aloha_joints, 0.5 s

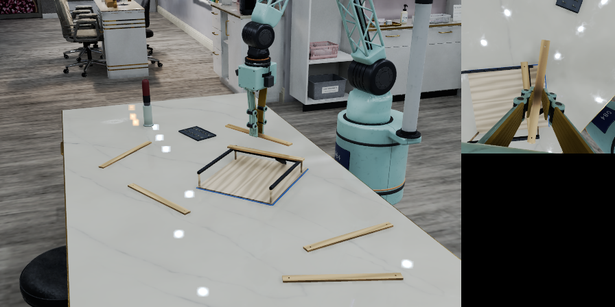R joints -11 19 134 -3 27 71, 532 89 135, 0 -3 -100, -84 -54 1, 21. Torso joints 7. Base. Camera 1126 1828 786, -25 -89 -38, -96 28 -1
[-0.192, 0.340, 2.334, -0.058, 0.474, 1.247, 0.12, 0.007, 0.000, 0.000, 0.000]

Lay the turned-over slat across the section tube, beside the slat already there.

[-0.324, 0.420, 2.276, 0.011, 0.443, 1.103, 0.06, 0.007, 0.000, 0.000, 0.000]
